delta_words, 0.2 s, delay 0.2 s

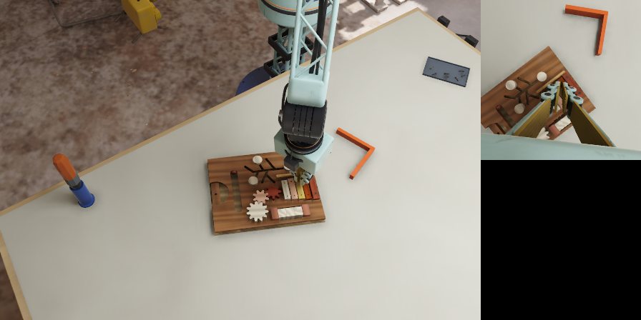R 160 1033 625, 10 98 16, 79 2 -61, 6. Base. Camera 1103, -1 83 55, 100 1 0

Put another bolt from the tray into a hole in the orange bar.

R right 1 down 3 away 1 tipaway 0 close 6 B500500500
